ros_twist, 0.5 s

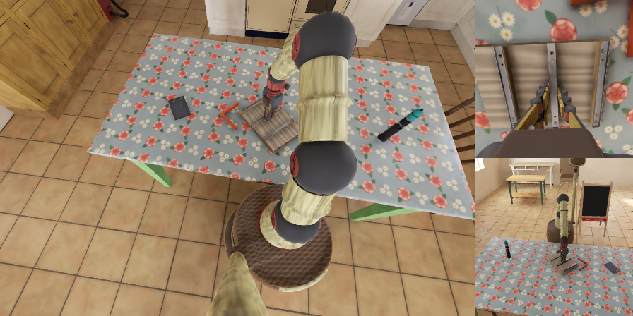R 570 -183 800, 0 0 -100, 96 29 0, 16. Base. Camera 33 170 1623, 38 -13 -91, -31 -95 0

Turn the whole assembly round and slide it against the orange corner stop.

twist: {linear: {x: 0.000, y: 0.000, z: -0.002}, angular: {x: 0.00, y: 0.00, z: 0.00}}
gripper: {position: 0.001}
cmd_vel: {linear: {x: 0.000, y: 0.000}, angular: {z: 0.000}}
